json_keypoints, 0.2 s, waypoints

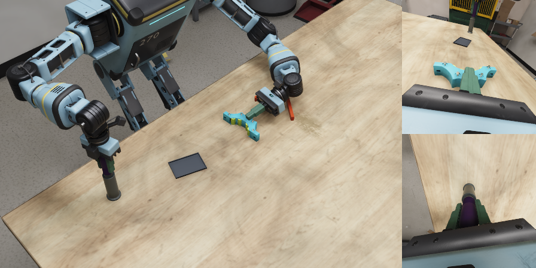R 475 -525 144, 0 0 -100, 96 26 0, 29. L 565 30 46, -17 -95 -24, -98 18 -1, 0. Base. Camera 1423 -960 1251, -54 47 -70, 68 73 -4
{"right": {"points": [474.9, -525.6, 264.4, 451.3, -531.6, 144.3, 498.9, -518.6, 144.5]}, "left": {"points": [585.6, 144.1, 75.6, 554.9, 31.4, 46.3, 574.6, 27.8, 46.6]}, "base": [0.0, 0.0, 0.000]}

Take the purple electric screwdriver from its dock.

{"right": {"points": [476.1, -525.7, 264.1, 465.8, -528.0, 144.1, 485.1, -522.7, 144.0]}, "left": {"points": [584.1, 144.0, 65.3, 553.3, 32.5, 31.9, 573.1, 28.8, 31.9]}}
